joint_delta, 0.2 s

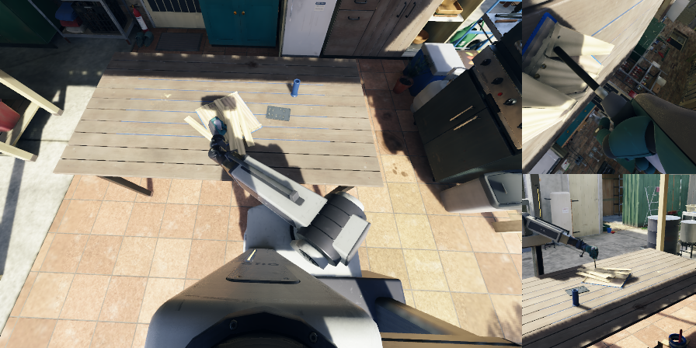R joints -50 65 50 -103 -41 26, 580 375 151, 87 -46 -14, 45 88 -11, 0, tips 35 63 103, 19 32 74, 5 29 74, -8 26 70, -20 27 71. Torso joints 690. Base. Camera 9 175 884, 36 1 -93, 3 -100 0

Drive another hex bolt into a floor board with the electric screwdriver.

R500502499500502495500t499502499i500500498m500500500r499503483l503500475 B500500500
